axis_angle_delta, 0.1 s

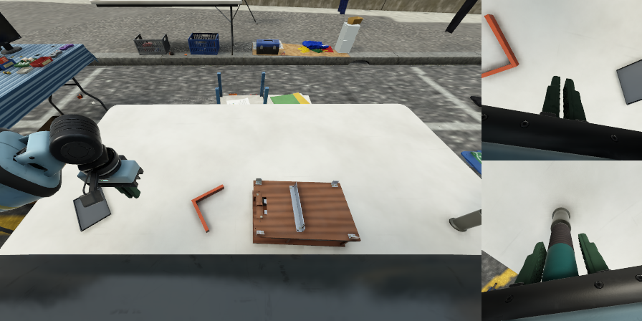R 352 -762 162, -1 1 -100, 50 87 0, 48. L 378 300 183, 0 0 -100, 0 100 0, 7. Base. Camera 152 0 615, 62 0 -78, 0 -100 0

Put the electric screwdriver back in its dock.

right position: 0.0 0.0 0.0; rotation: -0.53 -0.38 -0.75 0.1; gripper: 6.2
left position: 0.0 0.0 0.0; gripper: 0.8
base: 0.0 0.0 0.0
